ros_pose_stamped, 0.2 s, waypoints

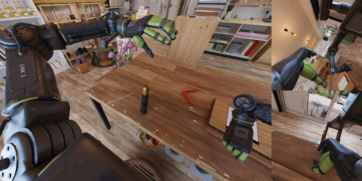R 403 -288 68, -3 -35 -94, -99 15 -2, 19, tips 17 23 107, 17 70 108, 6 44 74, -10 40 66, -21 39 59. L 416 145 419, 17 -81 -57, 43 58 -70, 96, tips 15 12 123, 21 -101 126, 4 -106 125, -12 -107 122, -28 -105 102. Base. Head 31 45. Camera 92 43 542, 60 37 -71, 52 -85 0
right_pose: {position: {x: 0.4028, y: -0.2878, z: 0.0682}, orientation: {x: 0.641, y: -0.747, z: 0.124, w: 0.127}}
right_gripper: {position: 0.0186}
right_thumb: {thumb_x: 0.0169, thumb_y: 0.0235, thumb_z: 0.1065}
right_index: {index_x: 0.0169, index_y: 0.0704, index_z: 0.1078}
right_middle: {middle_x: 0.0063, middle_y: 0.0438, middle_z: 0.0739}
right_ring: {ring_x: -0.0100, ring_y: 0.0398, ring_z: 0.0655}
right_little: {little_x: -0.0213, little_y: 0.0390, little_z: 0.0591}
left_pose: {position: {x: 0.4157, y: 0.1452, z: 0.4193}, orientation: {x: 0.159, y: 0.871, z: -0.431, w: 0.176}}
left_gripper: {position: 0.0960}
left_thumb: {thumb_x: 0.0150, thumb_y: 0.0124, thumb_z: 0.1229}
left_index: {index_x: 0.0208, index_y: -0.1014, index_z: 0.1256}
left_middle: {middle_x: 0.0043, middle_y: -0.1063, middle_z: 0.1252}
left_ring: {ring_x: -0.0123, ring_y: -0.1065, ring_z: 0.1217}
left_little: {little_x: -0.0281, little_y: -0.1047, little_z: 0.1020}
base: {forward: 0.0000, left: 0.0000, turn_left: 0.000}
head: {pan: 0.547, tilt: 0.785}

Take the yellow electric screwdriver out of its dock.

right_pose: {position: {x: 0.4029, y: -0.2878, z: 0.0679}, orientation: {x: 0.641, y: -0.747, z: 0.124, w: 0.127}}
right_thumb: {thumb_x: 0.0169, thumb_y: 0.0230, thumb_z: 0.1067}
right_index: {index_x: 0.0170, index_y: 0.0704, index_z: 0.1081}
right_middle: {middle_x: 0.0063, middle_y: 0.0439, middle_z: 0.0736}
right_ring: {ring_x: -0.0100, ring_y: 0.0398, ring_z: 0.0653}
right_little: {little_x: -0.0214, little_y: 0.0394, little_z: 0.0587}
left_pose: {position: {x: 0.4169, y: 0.1514, z: 0.4058}, orientation: {x: 0.125, y: 0.883, z: -0.440, w: 0.106}}
left_thumb: {thumb_x: 0.0155, thumb_y: 0.0120, thumb_z: 0.1235}
left_index: {index_x: 0.0211, index_y: -0.1054, index_z: 0.1235}
left_middle: {middle_x: 0.0042, middle_y: -0.1056, middle_z: 0.1250}
left_ring: {ring_x: -0.0123, ring_y: -0.1067, ring_z: 0.1216}
left_little: {little_x: -0.0280, little_y: -0.1043, little_z: 0.1028}
base: {forward: 0.0002, left: -0.0001, turn_left: 0.000}
head: {pan: 0.545, tilt: 0.785}
